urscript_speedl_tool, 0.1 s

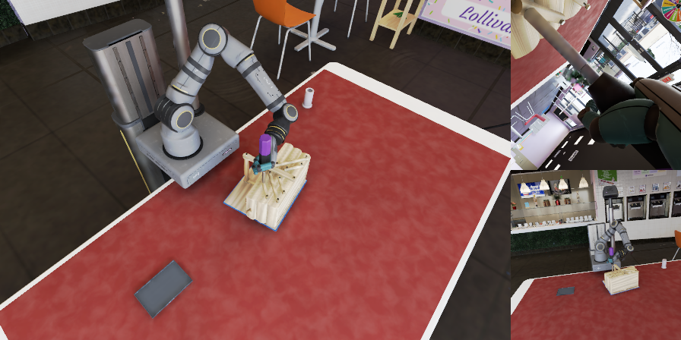R -9 688 545, -88 12 -46, 47 9 -88, 0, tips 31 55 85, 16 29 61, 5 28 60. Base. Camera 946, 1 79 61, 100 -1 0

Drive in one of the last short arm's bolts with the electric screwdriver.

speedl(in_tool([0.000, 0.000, 0.000, 0.00, 0.00, 0.00]), a=5)
rq_move(255)
set_thumb([0.000, 0.000, 0.000])
set_index([0.000, 0.000, 0.000])
set_middle([0.000, 0.000, 0.000])
set_base([0.000, 0.000, 0.00])
